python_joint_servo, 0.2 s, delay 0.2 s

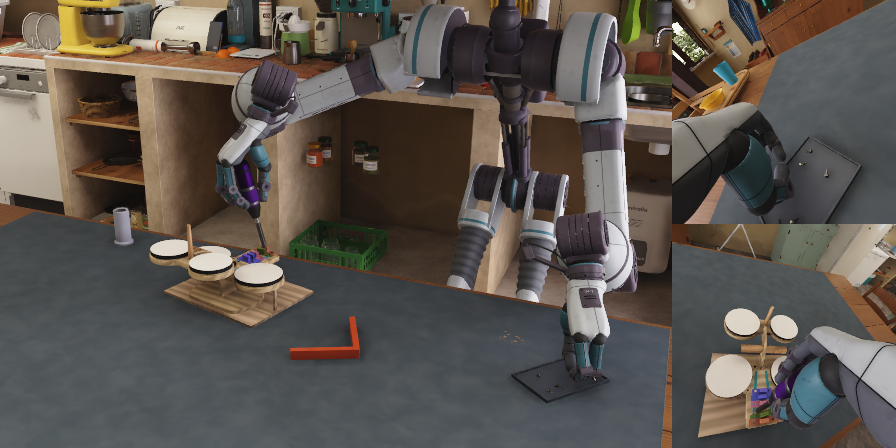R joints 62 61 -22 120 50 -105 75, 645 -402 972, -10 18 -98, 74 -65 -19, 24, tips 22 35 153, 34 77 154, 9 82 154. L joints 46 13 0 108 -3 -90 28, 753 330 789, 4 -2 -100, -88 -47 -3, 0, tips 24 -45 133, 27 -72 135, 8 -54 93. Torso joints 421. Base. Camera 2017 472 1547, -84 -41 -37, -44 90 0
right.servo_j([1.086, 1.068, -0.387, 2.103, 0.865, -1.835, 1.313])
right.gripper.move(0.024)
right.move_thumb(0.022, 0.035, 0.153)
right.move_index(0.034, 0.077, 0.154)
right.move_middle(0.009, 0.082, 0.154)
left.servo_j([0.797, 0.227, 0.001, 1.876, -0.060, -1.563, 0.489])
left.gripper.move(0.000)
left.move_thumb(0.024, -0.045, 0.133)
left.move_index(0.027, -0.072, 0.135)
left.move_middle(0.008, -0.054, 0.093)
torso.move(0.421)
base.move(0.000, 0.000, 0.000)

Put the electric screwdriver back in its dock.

right.servo_j([1.068, 1.070, -0.387, 2.110, 0.858, -1.824, 1.320])
right.gripper.move(0.010)
right.move_thumb(0.023, 0.056, 0.147)
right.move_index(0.032, 0.070, 0.152)
right.move_middle(0.009, 0.070, 0.149)
left.move_index(0.027, -0.071, 0.135)
left.move_middle(0.009, -0.055, 0.093)
